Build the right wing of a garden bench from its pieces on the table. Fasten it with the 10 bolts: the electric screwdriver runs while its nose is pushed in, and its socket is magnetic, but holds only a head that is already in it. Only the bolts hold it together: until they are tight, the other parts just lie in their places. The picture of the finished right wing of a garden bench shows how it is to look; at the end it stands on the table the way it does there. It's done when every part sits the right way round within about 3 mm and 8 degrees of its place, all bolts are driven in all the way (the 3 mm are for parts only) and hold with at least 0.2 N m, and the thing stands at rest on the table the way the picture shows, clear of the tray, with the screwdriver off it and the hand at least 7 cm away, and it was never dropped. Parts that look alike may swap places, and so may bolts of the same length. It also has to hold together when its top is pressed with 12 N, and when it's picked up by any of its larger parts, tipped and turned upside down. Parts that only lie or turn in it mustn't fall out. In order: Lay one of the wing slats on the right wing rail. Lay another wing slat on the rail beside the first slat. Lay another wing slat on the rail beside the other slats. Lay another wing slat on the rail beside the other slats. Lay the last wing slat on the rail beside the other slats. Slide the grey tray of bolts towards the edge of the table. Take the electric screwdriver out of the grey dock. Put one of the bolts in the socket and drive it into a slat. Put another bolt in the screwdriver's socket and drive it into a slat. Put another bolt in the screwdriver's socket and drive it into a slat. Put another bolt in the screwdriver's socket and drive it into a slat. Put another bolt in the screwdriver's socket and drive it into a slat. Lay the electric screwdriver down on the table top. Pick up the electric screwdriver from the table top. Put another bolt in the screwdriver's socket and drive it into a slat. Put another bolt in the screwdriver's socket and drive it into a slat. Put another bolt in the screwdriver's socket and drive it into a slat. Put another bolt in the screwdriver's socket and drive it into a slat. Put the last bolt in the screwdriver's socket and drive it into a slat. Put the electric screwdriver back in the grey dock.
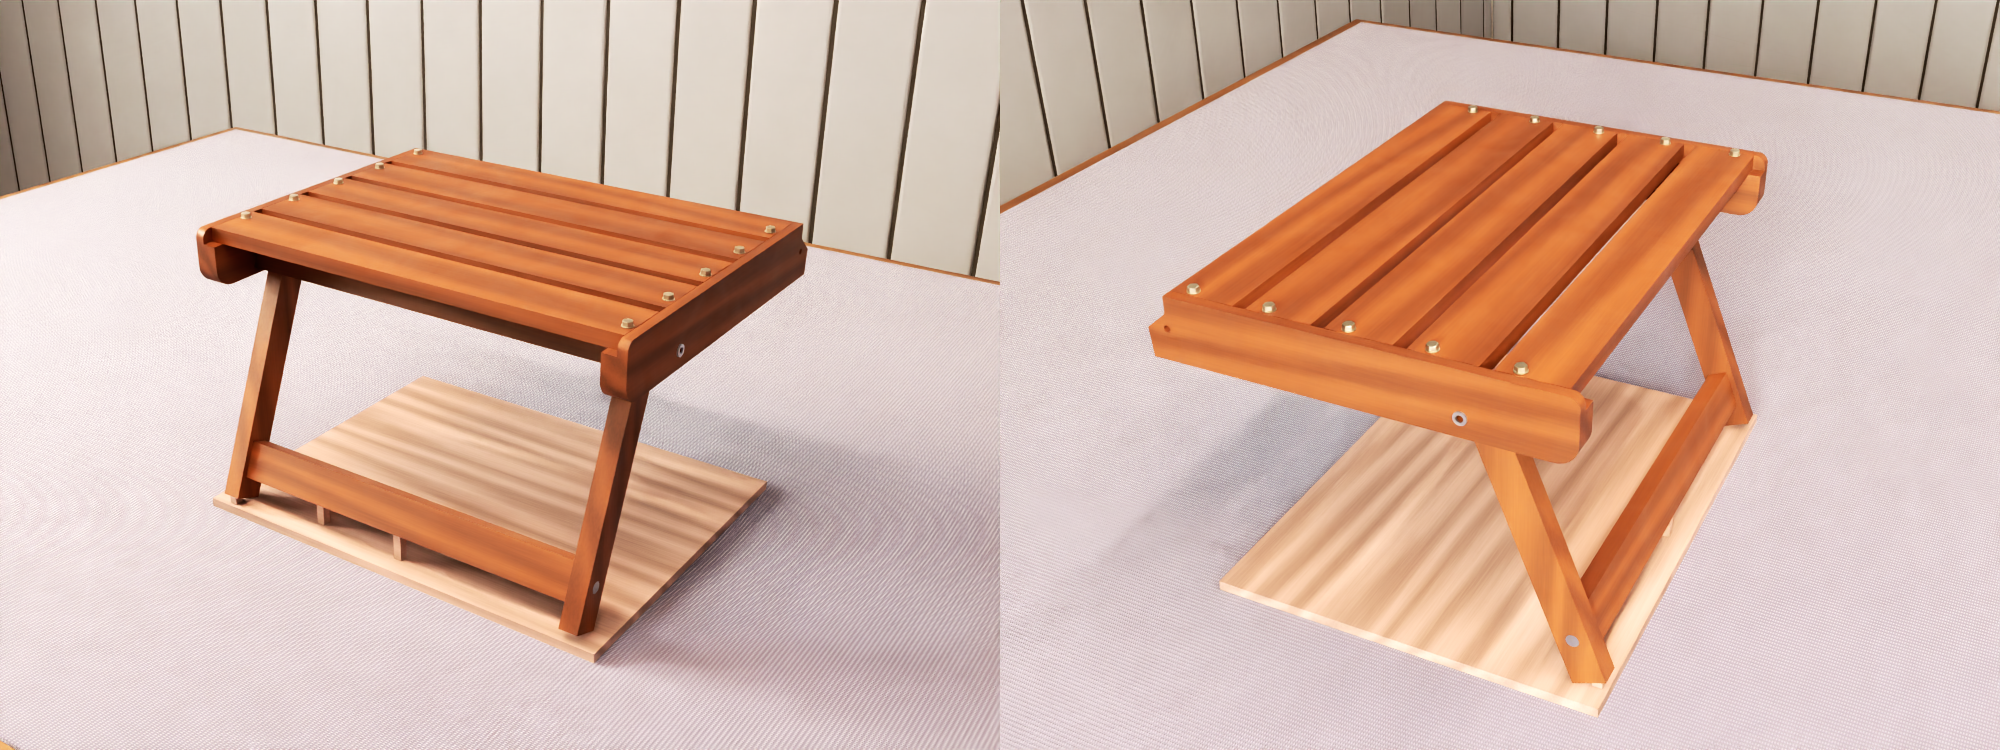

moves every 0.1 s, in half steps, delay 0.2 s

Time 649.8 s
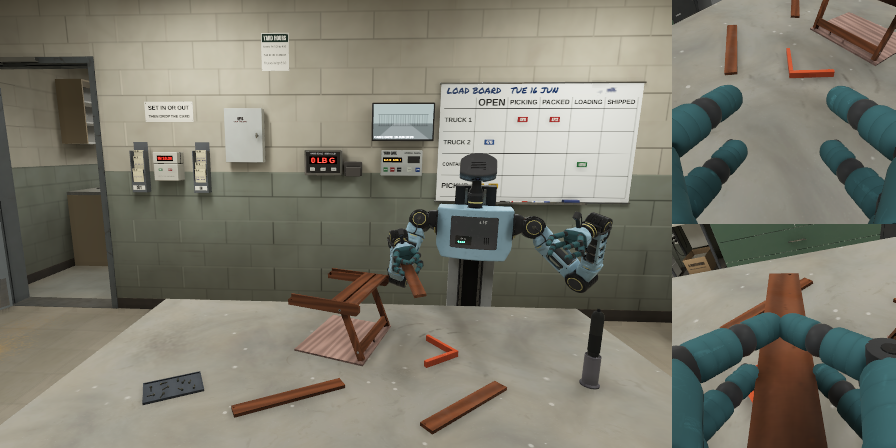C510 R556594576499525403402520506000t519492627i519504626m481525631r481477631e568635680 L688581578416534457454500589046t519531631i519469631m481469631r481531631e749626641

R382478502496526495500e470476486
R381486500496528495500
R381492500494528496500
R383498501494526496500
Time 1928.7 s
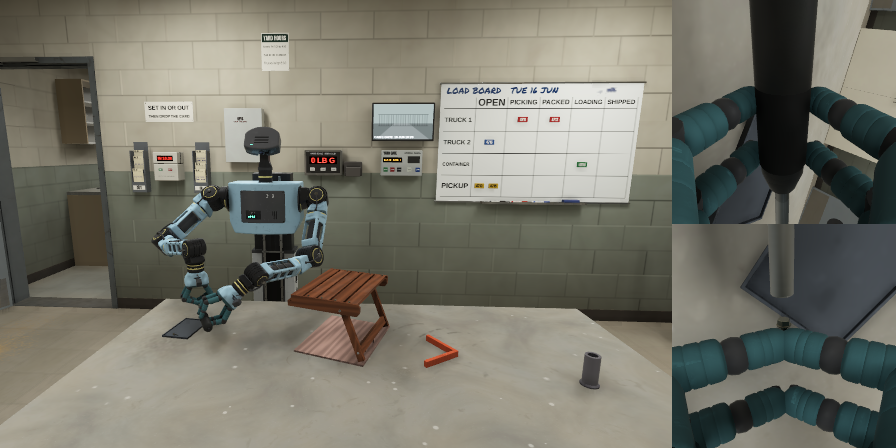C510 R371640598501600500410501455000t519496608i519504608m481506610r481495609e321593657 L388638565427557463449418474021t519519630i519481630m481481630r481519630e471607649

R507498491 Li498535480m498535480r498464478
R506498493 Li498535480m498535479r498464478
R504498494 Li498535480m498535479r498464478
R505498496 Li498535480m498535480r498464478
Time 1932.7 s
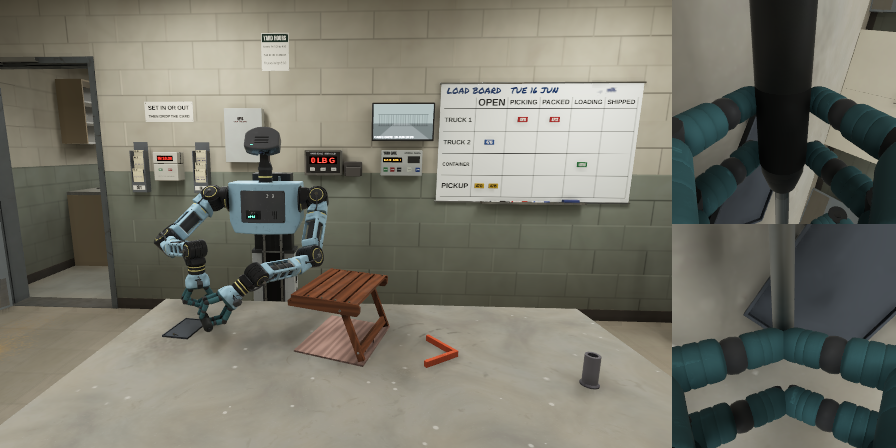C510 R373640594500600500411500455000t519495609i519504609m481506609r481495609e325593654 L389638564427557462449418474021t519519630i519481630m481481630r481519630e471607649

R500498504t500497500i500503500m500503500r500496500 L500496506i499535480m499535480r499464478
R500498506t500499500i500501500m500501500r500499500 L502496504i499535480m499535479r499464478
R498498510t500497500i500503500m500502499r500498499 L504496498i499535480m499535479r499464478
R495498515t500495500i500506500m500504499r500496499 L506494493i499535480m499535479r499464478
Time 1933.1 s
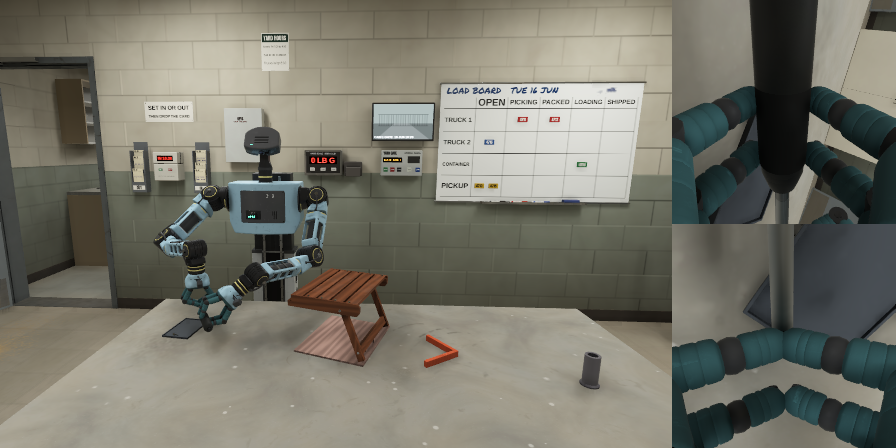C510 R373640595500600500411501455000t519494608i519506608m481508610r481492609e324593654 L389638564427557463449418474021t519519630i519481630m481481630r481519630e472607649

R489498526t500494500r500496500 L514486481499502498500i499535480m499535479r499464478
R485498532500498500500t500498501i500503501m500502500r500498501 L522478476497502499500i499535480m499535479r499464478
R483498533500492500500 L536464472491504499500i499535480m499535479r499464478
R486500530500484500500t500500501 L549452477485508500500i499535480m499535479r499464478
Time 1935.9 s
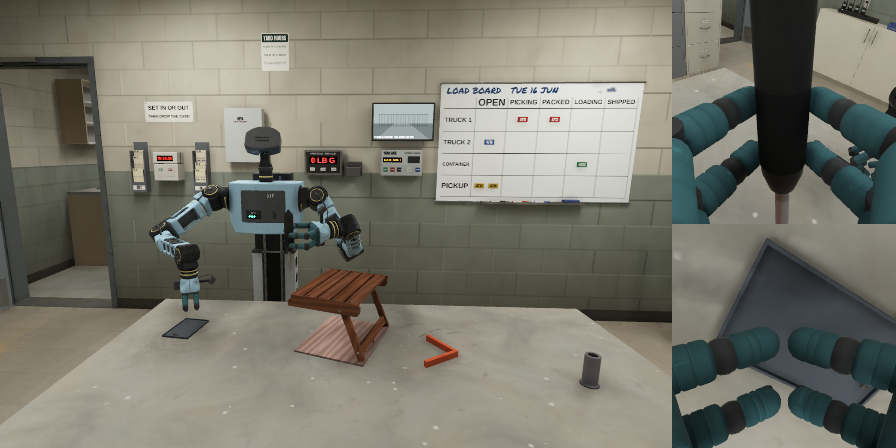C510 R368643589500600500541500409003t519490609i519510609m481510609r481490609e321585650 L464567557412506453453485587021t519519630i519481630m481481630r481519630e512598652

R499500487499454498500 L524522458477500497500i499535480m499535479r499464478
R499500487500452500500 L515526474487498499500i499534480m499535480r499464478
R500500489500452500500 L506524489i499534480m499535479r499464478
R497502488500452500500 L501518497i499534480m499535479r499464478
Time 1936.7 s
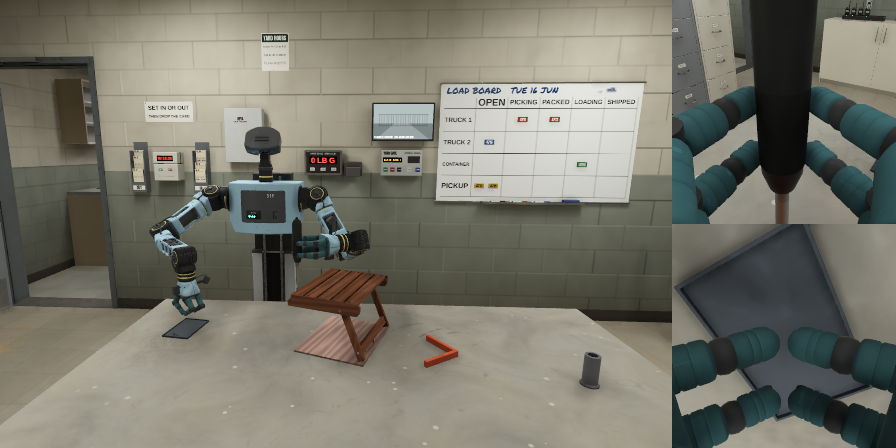C510 R368644584500600500584500445003t519490609i519510609m481510609r481490609e324583647 L470573547412500453453500588021t519519630i519481630m481481630r481519630e508596646

R499502487500454500500 Li498534480m499535479r499464478
R497500488500452500500 Li498534480m499535479r499464478
R497500488500452500500 Li498534480m499535479r499464478
R497502488500452500500 Li498534480m499535479r499464478
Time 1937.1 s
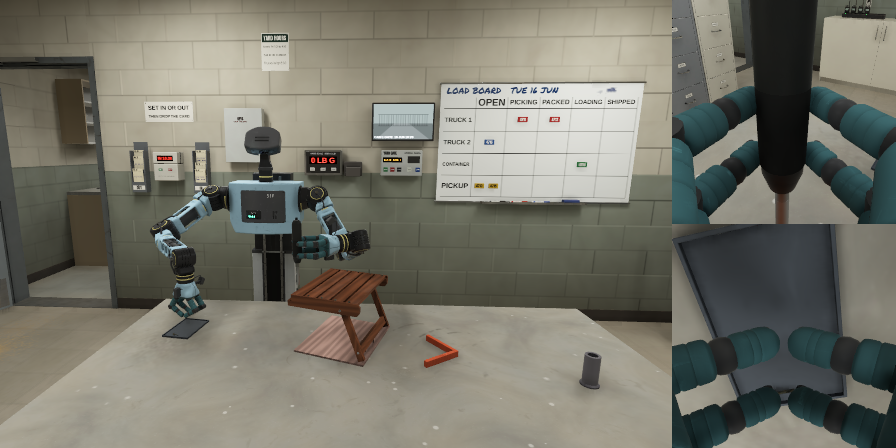C510 R367644581500600501596500470003t519490609i519510609m481510609r481490609e325582645 L470573547412500453453500588021t519519630i519481630m481481630r481519630e508596646

R499502487499454498500 Li498534480m498535479r499464478
R498502486497454499500 Li498534480m498535479r499464478
R498500486498454501500 Li498534480m498535479r499464478
R497500488498454501500 Li498534480m498535479r499464478
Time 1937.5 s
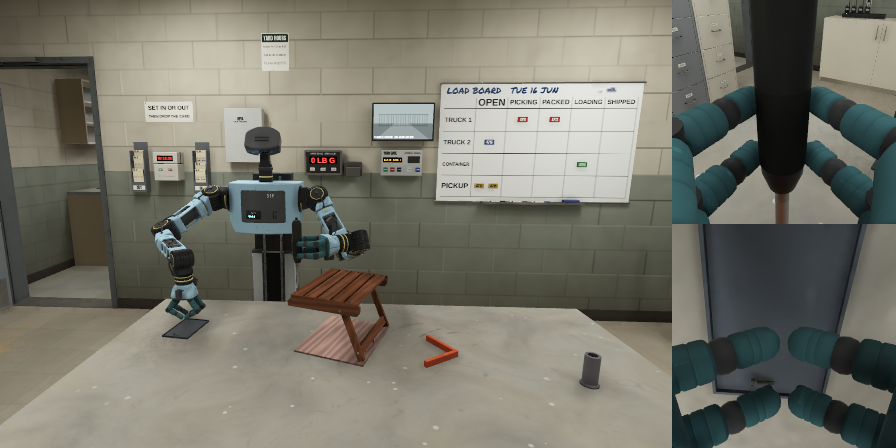C510 R367645579501600501600499498003t519490609i519510609m481510609r481490609e327581643 L470573547412500453453500588021t519519630i519481630m481481630r481519630e508596646

R497500488500454500500 Li498534480m498535479r499464478
R497502488500452500500e512488486 Li498534480m498535479r499464478
R499502487500452500500 Li498534480m498535479r499464478
R497500488498454501500 Li498534480m498535479r499464478
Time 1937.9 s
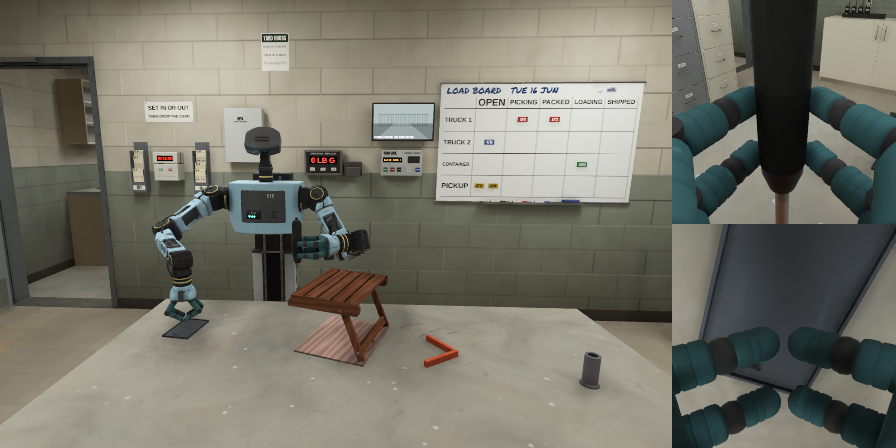C510 R367645576500600501596499526003t519490609i519510609m481510609r481490609e329580642 L470573547412500453453500588021t519519630i519481630m481481630r481519630e508596646

R497500488500454500500 Li498534480m498535479r499464478
R497500488500454500500 Li498534480m498535479r499464478
R499502487500452500500 Li498534480m498535479r499464478
R499502487498454501500 Li498534480m498535479r499464478
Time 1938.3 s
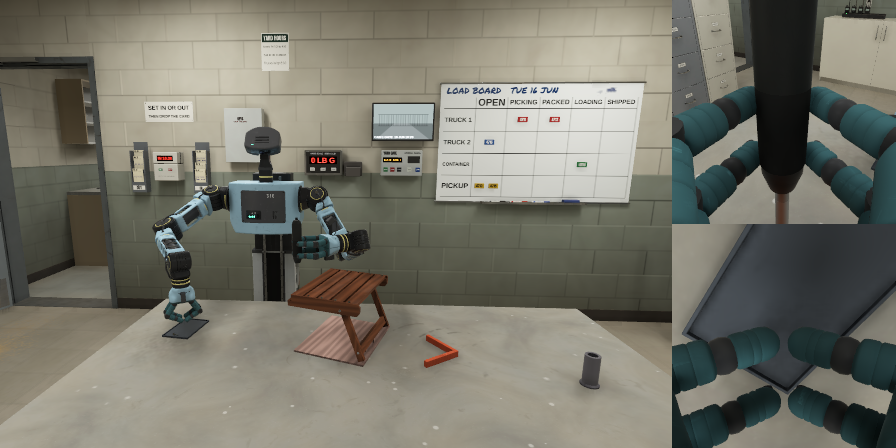C510 R366646573500600501585499552003t519490609i519510609m481510609r481490609e330578640 L470573547412500453453500588021t519519630i519481630m481481630r481519630e508596646

R498502486498454501500 Li498534480m498535479r499464478
R498500486500454500500 Li498534480m498535479r499464478
R498500486499452498500 Li498534480m498535479r499464478
R497502488499452498500 Li498534480m498535479r499464478
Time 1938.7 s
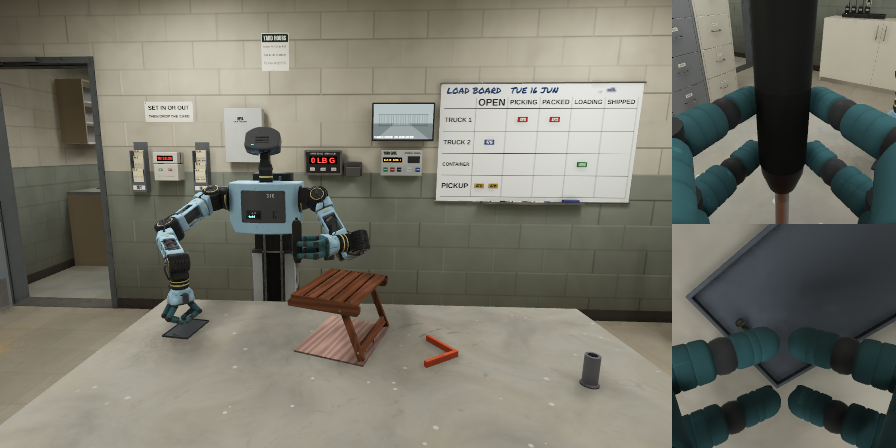C510 R366646571500600501568500574003t519490609i519510609m481510609r481490609e333578638 L470573547412500453453500588021t519519630i519481630m481481630r481519630e508596646

R497502488498454501500 Li498534480m498535479r499464478
R498504490498454501500 Li498534480m498535479r499464478
R498508490498458501500 Li498534480m498535479r499464478
R499516492500464500500 Li498534480m498535479r499464478
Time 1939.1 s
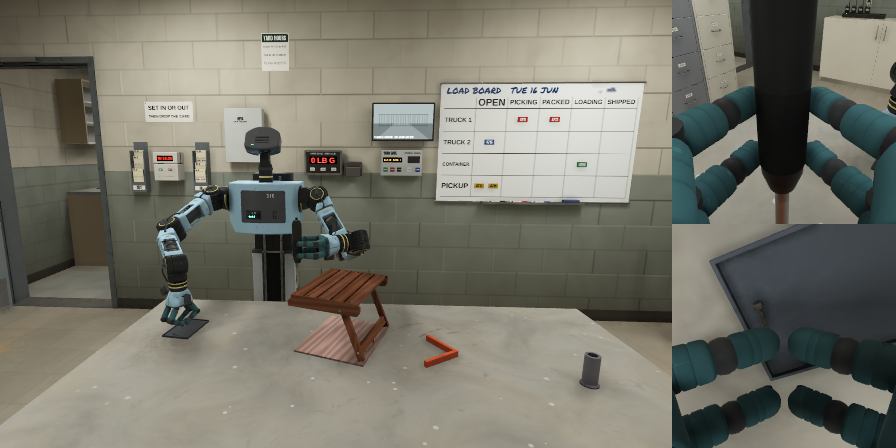C510 R366647568500600500545500590003t519490609i519510609m481510609r481490609e336577637 L470573547412500453453500588021t519519630i519481630m481481630r481519630e508596646

R500522494500474500500 Li498534480m498535479r499464478
R498528496500482500500 Li498534480m498535479r499464478
R499526498 Li498534480m498535479r499464478
R498520501498496501500 Li498534480m498535479r499464478
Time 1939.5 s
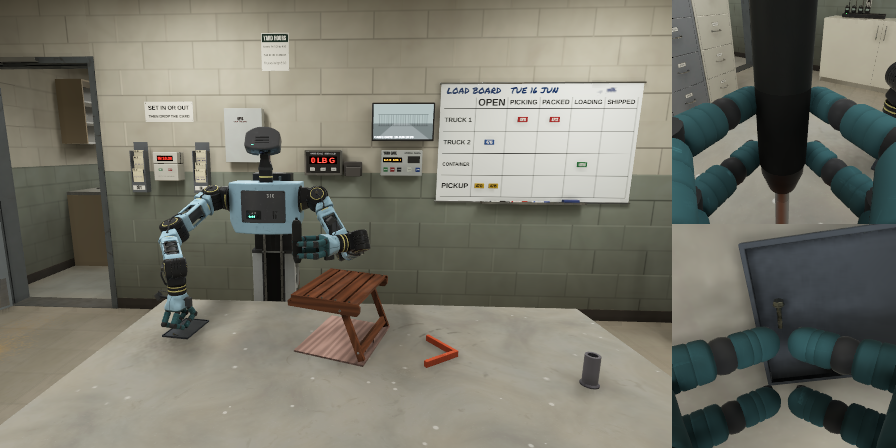C510 R366651566501600501528499596003t519490609i519510609m481510609r481490609e339578636 L470573547412500453453500588021t519519630i519481630m481481630r481519630e508596646

R499510503 Li498534480m498535479r499464478
Li498534480m498535479r498464478
Li498534480m498535479r498464478
Li498534480m498535479r498464478
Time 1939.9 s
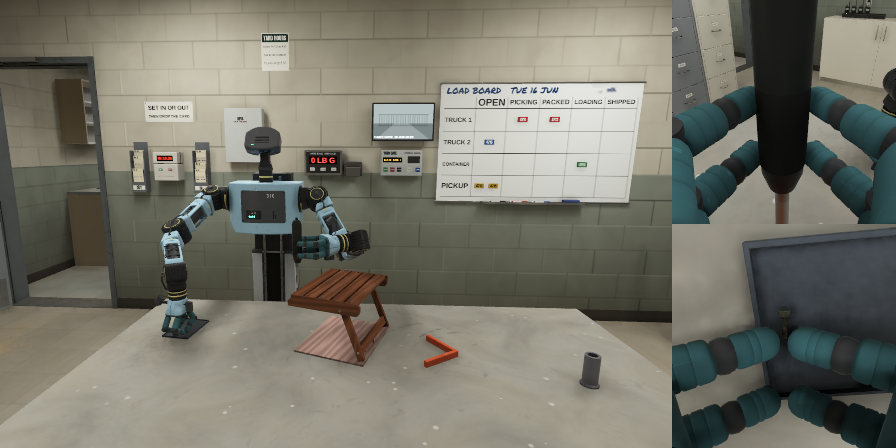C510 R366653566500600500526500597003t519490609i519510609m481510609r481490609e341579636 L470573547412500453453500588021t519519630i519481630m481481630r481519630e508596646

Li498534480m498535479r498464478
Li498534480m498535479r498464478
Li498534480m498535479r498464478
Li498534480m498535479r498464478
Li498534480m498535479r498464478
Li498534480m498535479r498464478
Li498534480m498535479r498464478
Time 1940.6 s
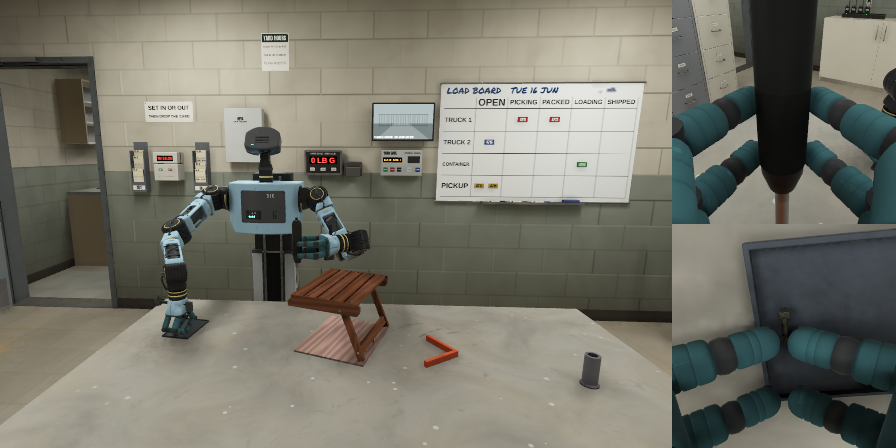C510 R366653566500600500526500597003t519490609i519510609m481510609r481490609e340579636 L470573547412500453453500588021t519519630i519481630m481481630r481519630e508596646

Li498534480m498535479r498464478
Li498534480m498535479r498464478
Li498534480m498535479r498464478
Li498534480m498535479r498464478
Li498534480m498535479r498464478
Li498534480m498535479r498464478
Li498534480m498535479r498464478
Li498534480m498535479r498464478
Li498534480m498535479r498464478
Li498534480m498535479r498464478
Li498534480m498535479r498464478
Li498534480m498535479r498464478
Li498535480m498535479r498464478
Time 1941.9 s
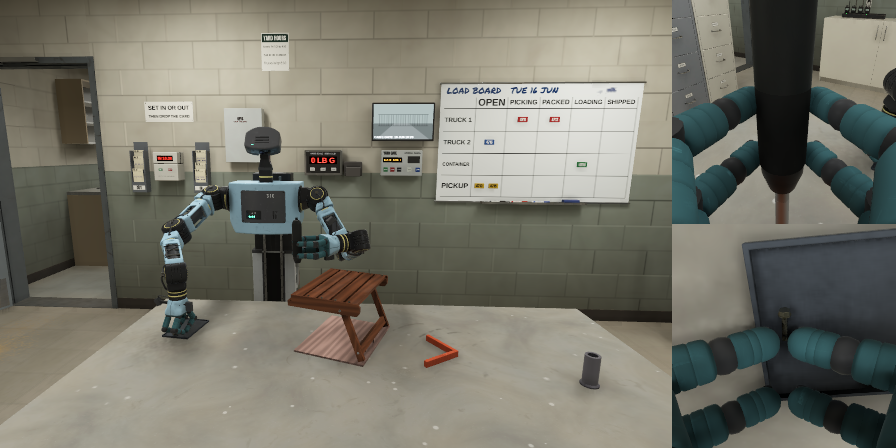C510 R366653566500600500526500597003t519490609i519510609m481510609r481490609e340579636 L470573547412500453453500588021t519519630i519481630m481481630r481519630e508596646

Li498535480m498535479r498464478
Li498534480m498535479r498464478
Li498534480m498535479r498464478
Li498534480m498535479r498464478
Li498535480m498535479r498464478
Li498535480m498535479r498464478
Li498534480m498535479r498464478
Li498534480m498535479r498464478
Li498534480m498535479r498464478
Li498535480m498535479r498464478
Li498535480m498535479r498464478
Li498534480m498535479r498464478
Li498534480m498535479r498464478
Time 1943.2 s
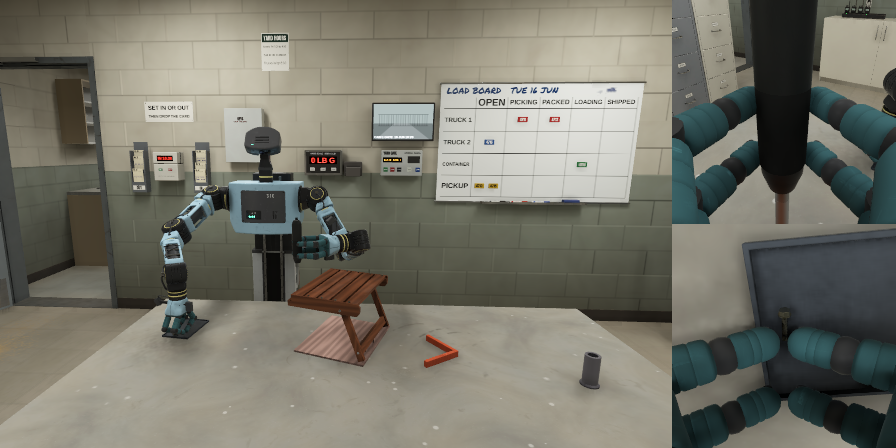C510 R366653566500600500526500597003t519490609i519510609m481510609r481490609e340579636 L470573547412500453453500588021t519519630i519481630m481481630r481519630e508596646

Li498534480m498535479r498464478
Li498535480m498535479r498464478
Li498535480m498535479r498464478
Li498534480m498535479r498464478
Li498534480m498535479r498464478
Li498534480m498535479r498464478
L498498501i498535480m498535479r498464478
L497498497i498535480m498535479r498464478
L494500492i498534480m498535479r498464478
L492502486i498534480m498535479r498464478
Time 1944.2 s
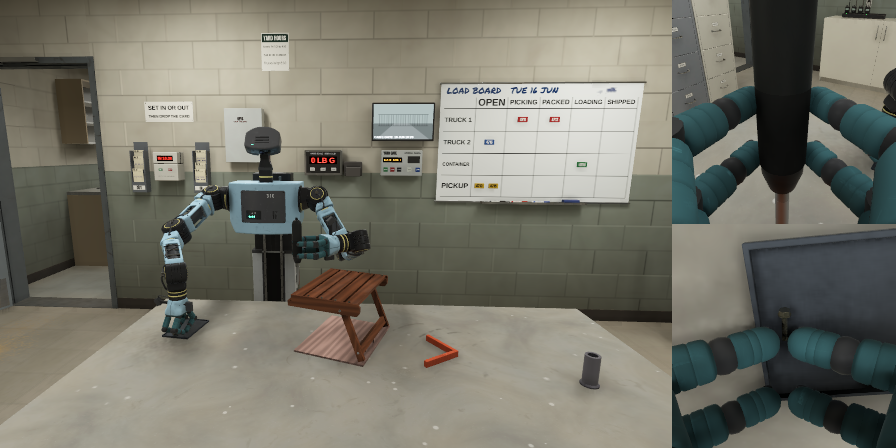C510 R366653566500600500526500597003t519490609i519510609m481510609r481490609e340579636 L470573547412500453453500588021t519519630i519481630m481481630r481519630e508595646

L491502484i498534480m498535479r498464478
L491502484i498535480m498535479r498464478
L493502488i498535480m498535479r498464478
L495502493i498534480m498535479r498464478
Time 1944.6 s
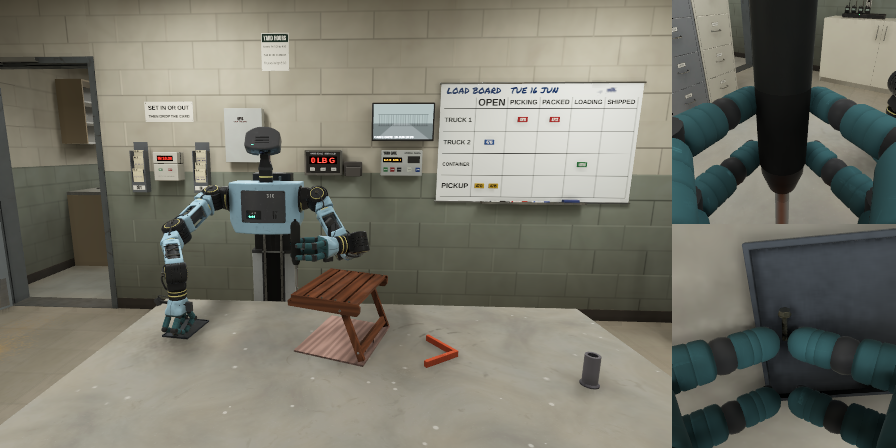C510 R366653566500600500526500597003t519490609i519510609m481510609r481490609e340579636 L468574544412500453453500588021t519519630i519481630m481481630r481519630e506594643

L497502499i498534480m498535479r498464478
L499504503i498534480m498535479r498464478
Li498535480m498535479r498464478
L500502504i498535480m498535479r498464478
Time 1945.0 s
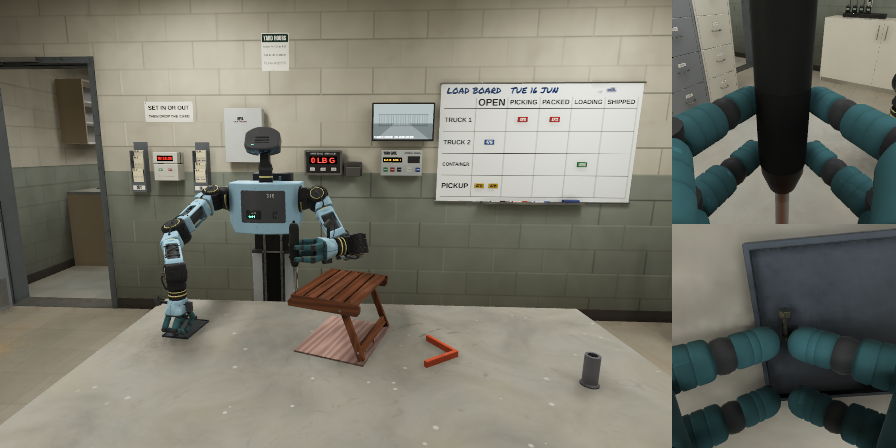C510 R366653566500600500526500597003t519490609i519510609m481510609r481490609e340579636 L468575542412500453453500588021t519519630i519481630m481481630r481519630e505593642

Li498534480m498535479r498464478
Li498534480m498535479r498464478
L499498503i498534480m498535479r498464478
Li498534480m498535479r498464478
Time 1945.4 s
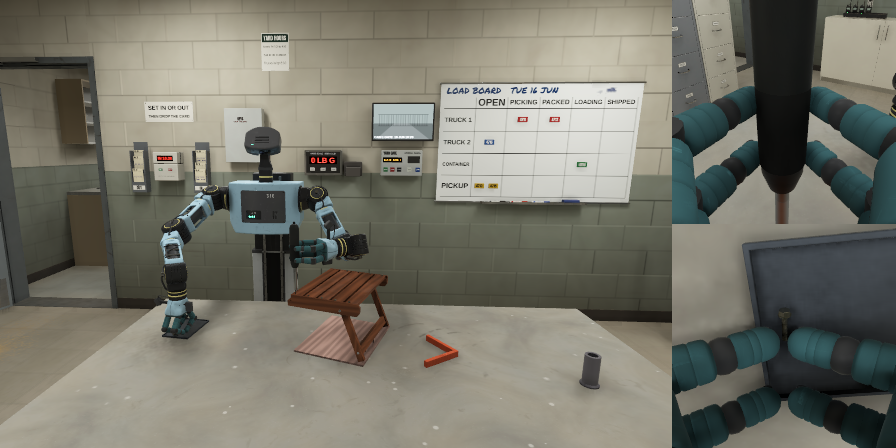C510 R366653566500600500526500597003t519490609i519510609m481510609r481490609e340579636 L468576542412500453453500588021t519519630i519481630m481481630r481519630e505594643

Li498535480m498535479r498464478
Li498535480m498535479r498464478
Li498535480m498535479r498464478
Li498534480m498535479r498464478
L500500504i498534480m498535479r498464478
L500502504i498534480m498535479r498464478
L499504503i498535480m498535479r498464478
L499504503i498535480m498535479r498464478
L497504503i498535480m498535479r498464478
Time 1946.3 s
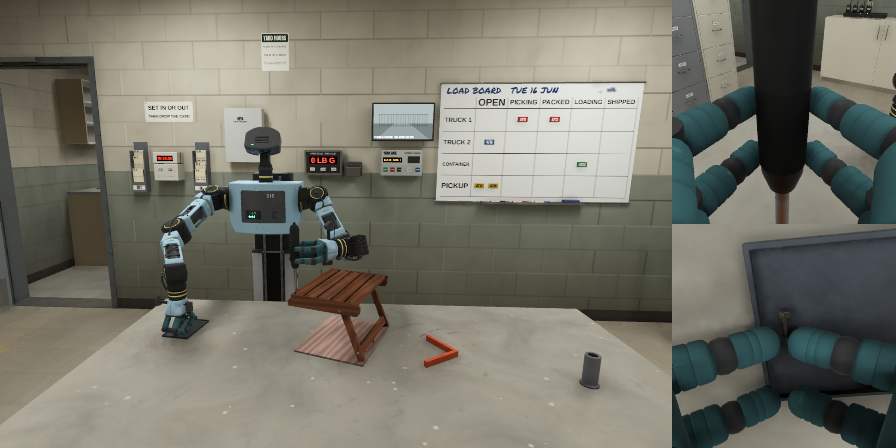C510 R366653566500600500526500597003t519490609i519510609m481510609r481490609e340579636 L468576543412500453453500588021t519519630i519481630m481481630r481519630e505594643

L497504503i498535480m498535479r498464478
Li498534480m498535479r498464478
L500502504i498534480m498535479r498464478
L500502504i498535480m498535480r498464478
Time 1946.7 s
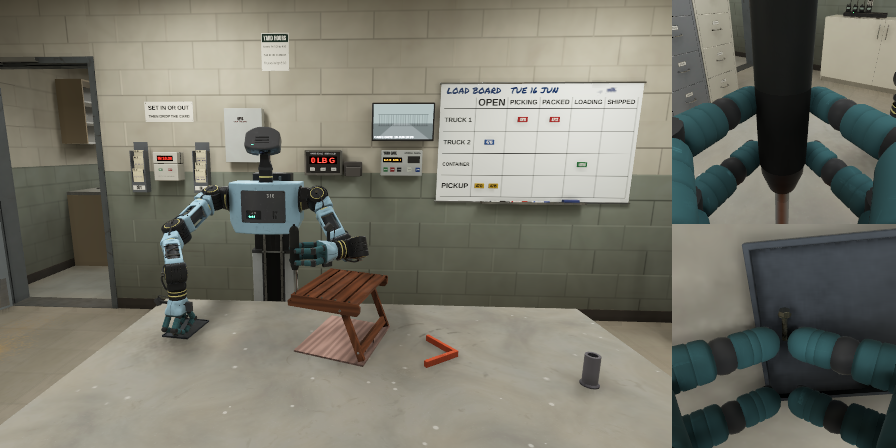C510 R366653566500600500526500597003t519490609i519510609m481510609r481490609e340579636 L468578542412500453453500588021t519519630i519481630m481481630r481519630e505594643

L499504503i498535480m498535479r498464478
L499506503i498534480m498535479r498464478
L498508501i498534480m498535479r498464478
L499508503i498534480m498535479r498464478
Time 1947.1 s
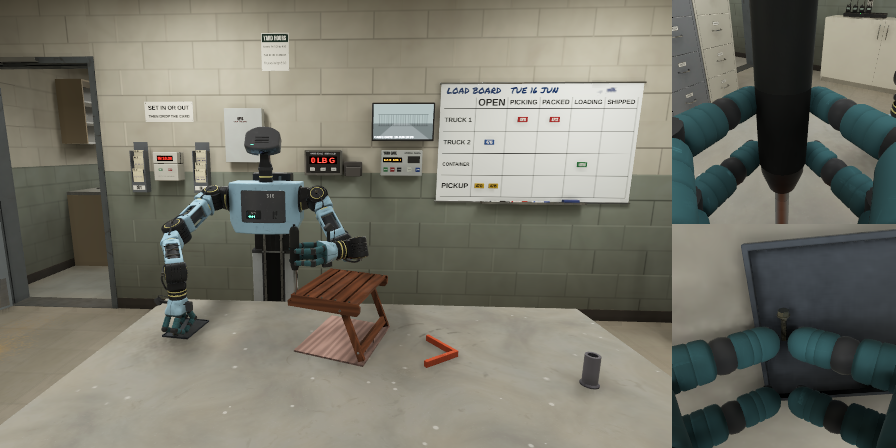C510 R366653566500600500526500597003t519490609i519510609m481510609r481490609e341579636 L468578543412500453453501588021t519519630i519481630m481481630r481519630e505594643

L499508503i498534480m498535479r498464478
Li498535480m498535479r498464478
Li498534480m498535479r498464478
L500506500i498534480m498535479r498464478
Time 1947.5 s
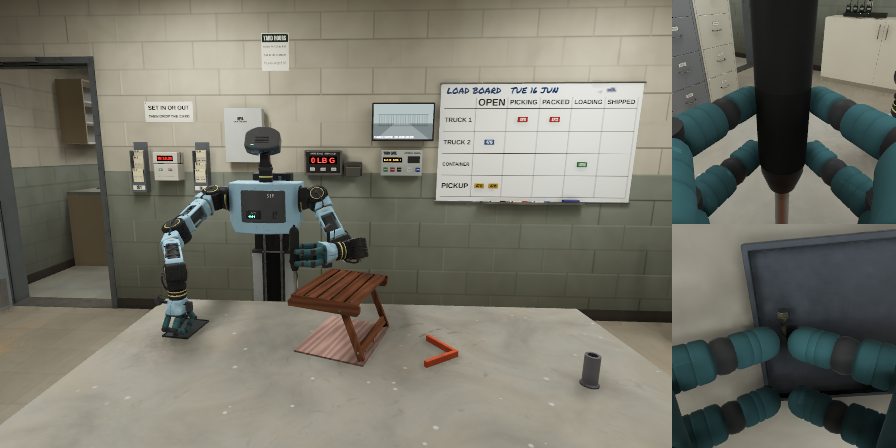C510 R366653566500600500526500597003t519490609i519510609m481510609r481490609e341579636 L468578543412500453453501588021t519519630i519481630m481481630r481519630e505594643

Li498534480m498535479r498464478
Li498534480m498535479r498464478
Li498535480m498535479r498464478
L499506503i498535480m498535479r498464478
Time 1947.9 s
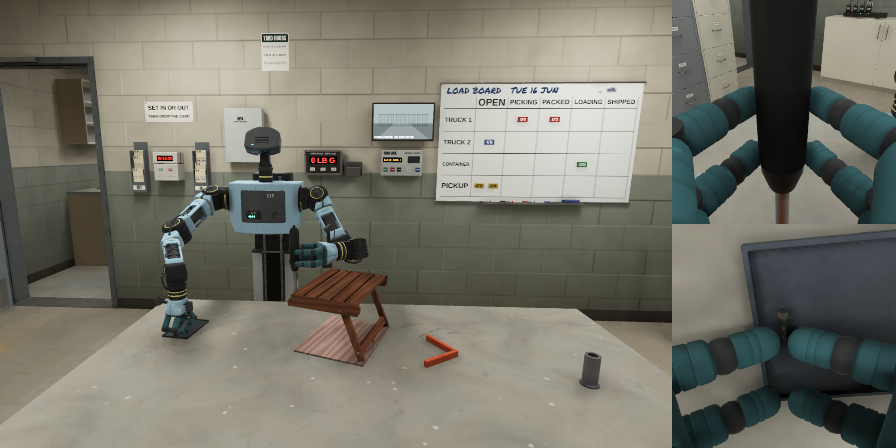C510 R366653566500600500526500597003t519490609i519510609m481510609r481490609e341579636 L468578543412500453453501588021t519519630i519481630m481481630r481519630e505594643

Li498535480m498535479r498464478
Li498534480m498535479r498464478
Li498534480m498535479r498464478
L500506500i498534480m498535479r498464478
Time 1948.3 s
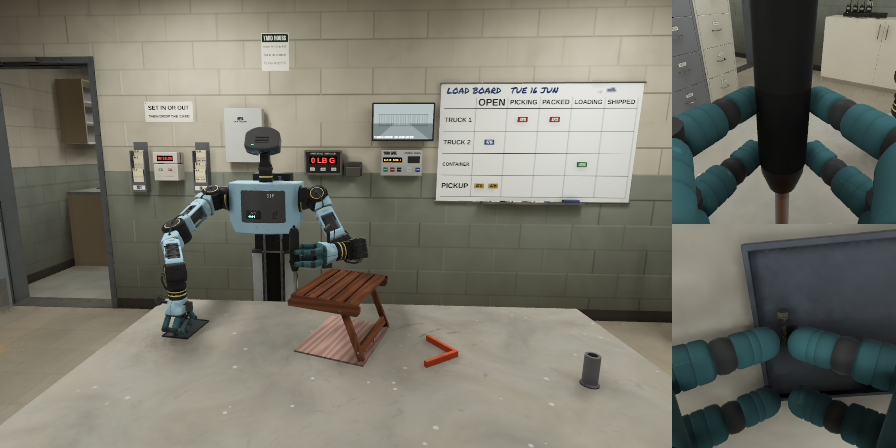C510 R366653566500600500526500597003t519490609i519510609m481510609r481490609e341579636 L468579543412500453453501588021t519519630i519481630m481481630r481519630e505594643

Li498534480m498535479r498464478
Li498535480m498535479r498464478
L499506503i498535480m498535480r498464478
Li498535480m498535480r498464478
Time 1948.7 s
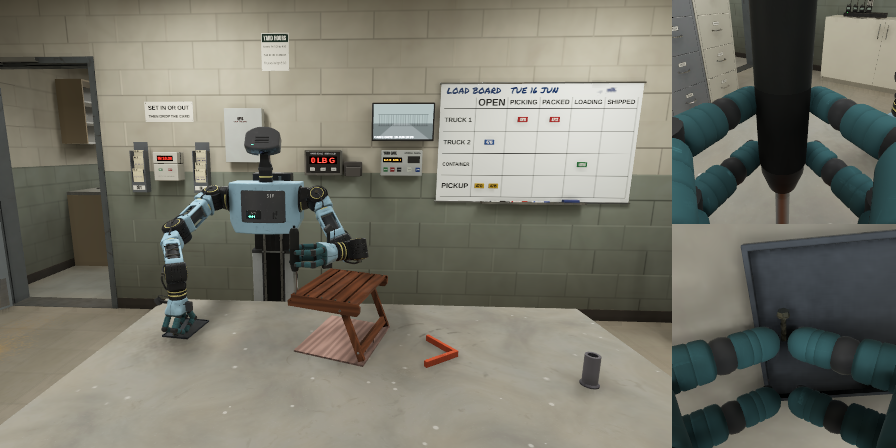C510 R366653566500600500526500597003t519490609i519510609m481510609r481490609e341579636 L468579543412500453453501588021t519519630i519481630m481481630r481519630e505594643

Li498535480m498535479r498464478
Li498534480m498535479r498464478
Li498534480m498535479r498464478
L501506502i498534480m498535479r498464478
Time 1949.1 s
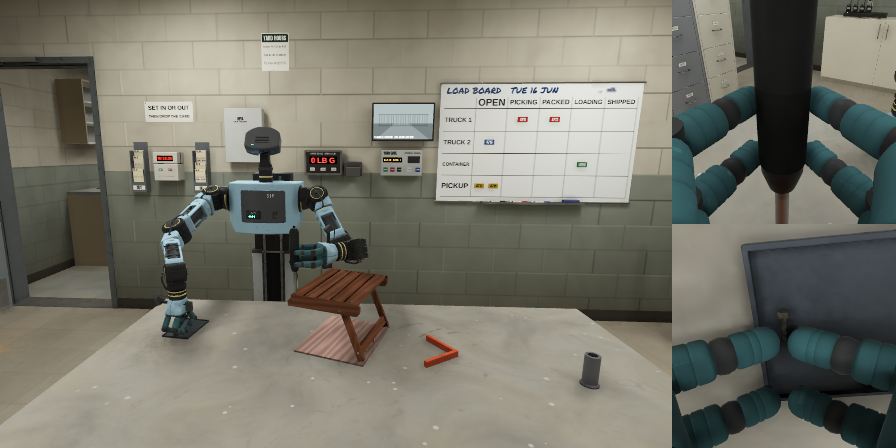C510 R366653566500600500526500597003t519490609i519510609m481510609r481490609e341579636 L468579543412500453453501588021t519519630i519481630m481481630r481519630e505595643

Li498534480m498535479r498464478
Li498535480m498535479r498464478
L498506501i498535480m498535479r498464478
Li498534480m498535479r498464478
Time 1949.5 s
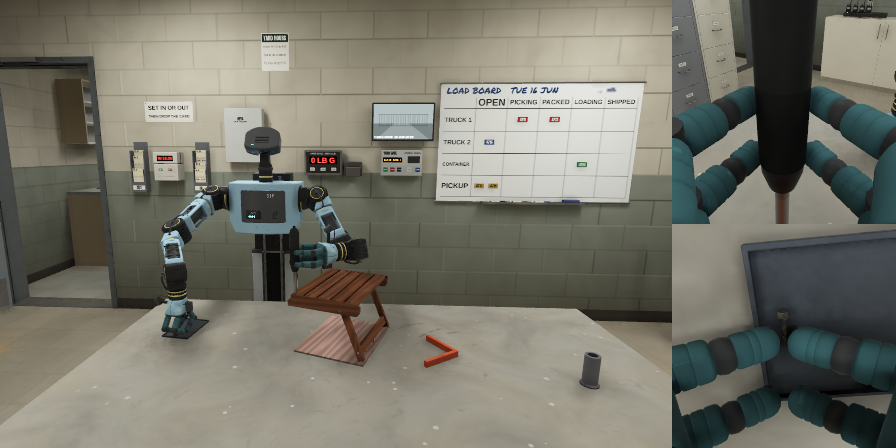C510 R366653566500600500526500597003t519490609i519510609m481510609r481490609e341579636 L468579543412500453453501588021t519519630i519481630m481481630r481519630e505595643

Li498534480m498535479r498464478
L501506502i498534480m498535479r498464478
Li498535480m498535479r498464478
Li498535480m498535479r498464478
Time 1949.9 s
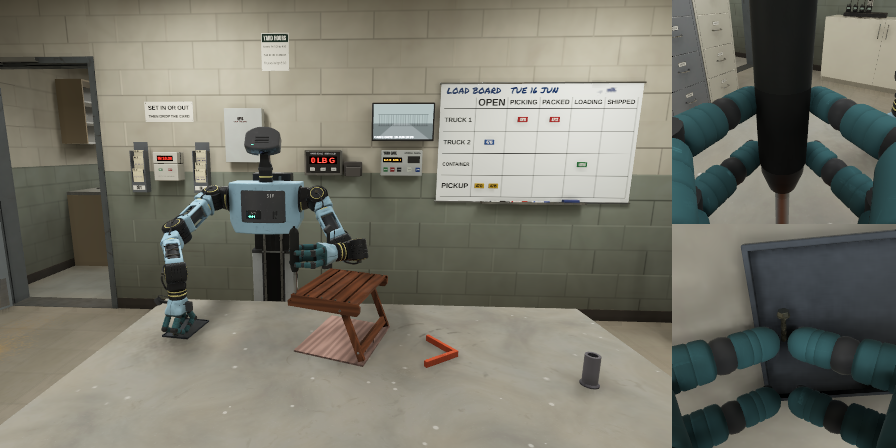C510 R366653566500600500526500597003t519490609i519510609m481510609r481490609e341579636 L468579543412500453453501588021t519519630i519481630m481481630r481519630e504594643

L499506503i498535480m498535480r498464478
Li498534480m498535480r498464478
Li498534480m498535479r498464478
Li498534480m498535479r498464478
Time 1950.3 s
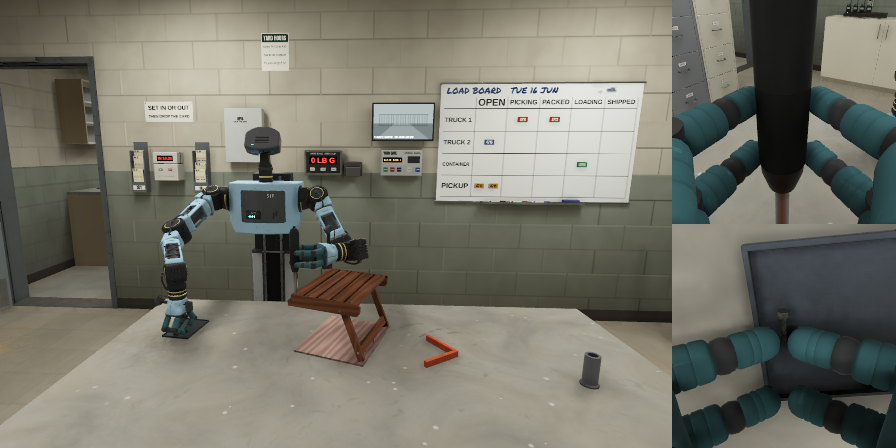C510 R366653566500600500526500597003t519490609i519510609m481510609r481490609e341579636 L468579543412500453453501588021t519519630i519481630m481481630r481519630e505595643

Li498534480m498535479r498464478
L499506503i498534480m498535479r499464478
Li498534480m498535479r499464478
Li498534480m498535479r499464478
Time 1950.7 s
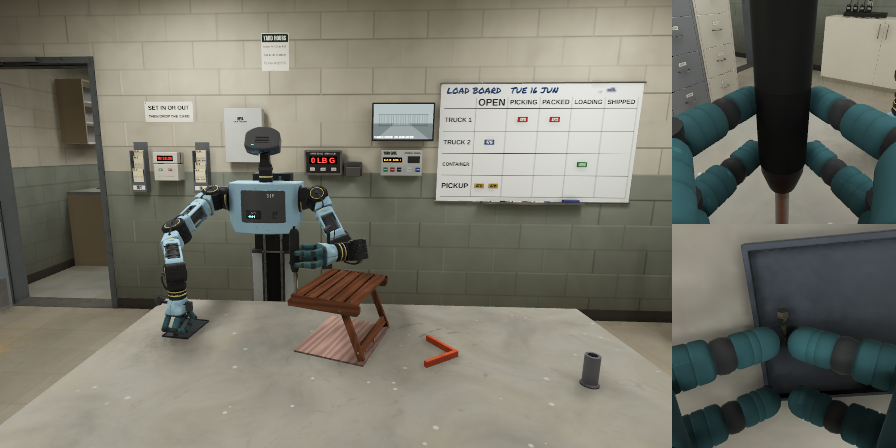C510 R366653566500600500526500597003t519490609i519510609m481510609r481490609e341579636 L468579543412500453453501588021t519519630i519481630m481481630r481519630e504595643

L500506500i498534480m498535479r499464478
Li498534480m498535479r499464478
Li498534480m498535479r499464478
L499506503i498535480m498535480r499464478
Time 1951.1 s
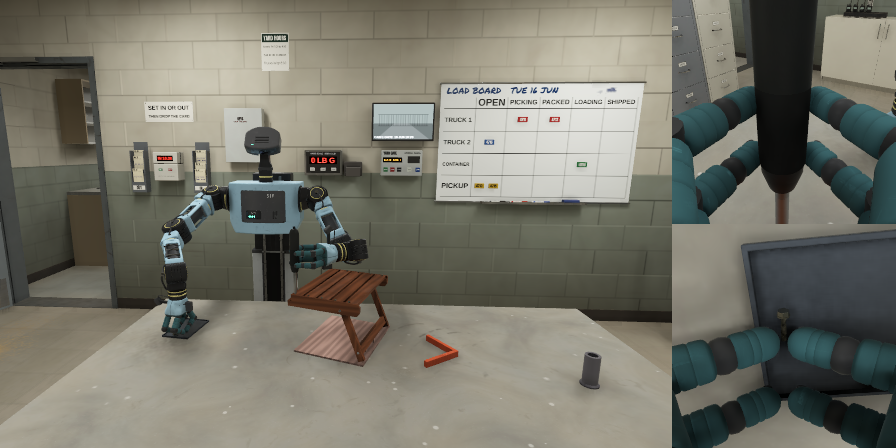C510 R366653566500600500526500597003t519490609i519510609m481510609r481490609e341579636 L468579543412500453453501588021t519519630i519481630m481481630r481519630e504595643

Li498535480m498535480r499464478
L499506503i498535480m498535479r499464478
Li498534480m498535479r499464478
Li498534480m499535479r499464478
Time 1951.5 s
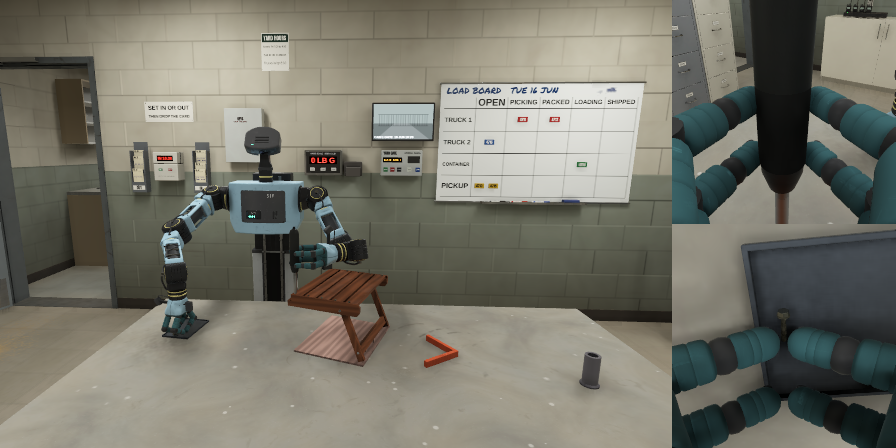C510 R366653566500600500526500597003t519490609i519510609m481510609r481490609e341579636 L468580543412500453453501588021t519519630i519481630m481481630r481519630e504595643

Li498534480m499535479r499464478
L499506503i499534480m499535479r499464478
Li499534480m499535479r499464478
Li499534480m499535479r499464478
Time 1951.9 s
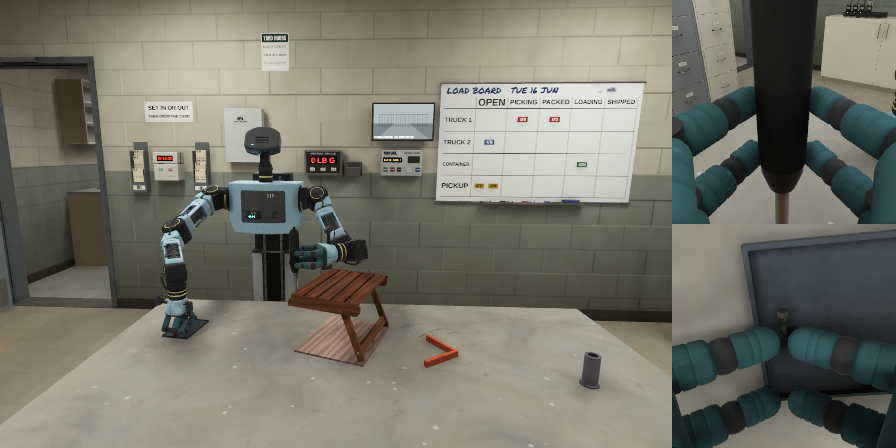C510 R366653566500600500526500597003t519490609i519510609m481510609r481490609e341579636 L468580543412500453453501588021t519519630i519481630m481481630r481519630e504595643

Li499534480m499535479r499464478
L500506500i499534480m499535479r499464478
Li499534480m499535479r499464478
Li499534480m499535479r499464478
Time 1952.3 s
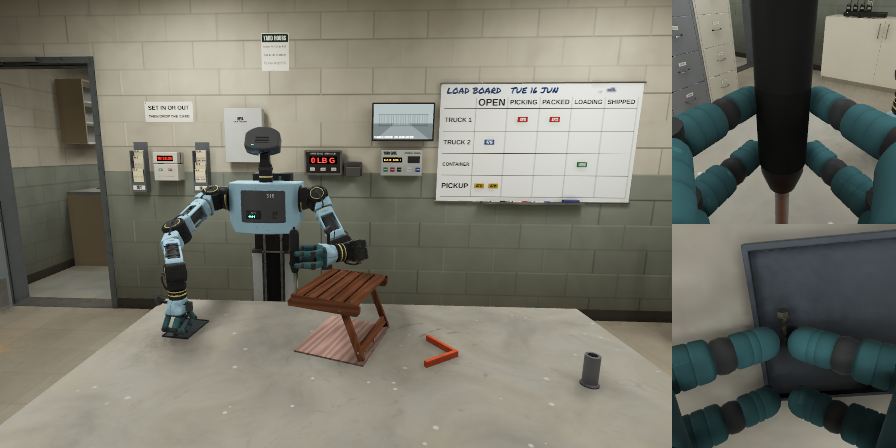C510 R366653566500600500526500597003t519490609i519510609m481510609r481490609e341579636 L468580543412500453453501588021t519519630i519481630m481481630r481519630e504595643

L499506503i499535480m499535479r499464478
Li499535480m499535479r499464478
Li499534480m499535479r499464478
L499506503i499533481m499534481r499463478
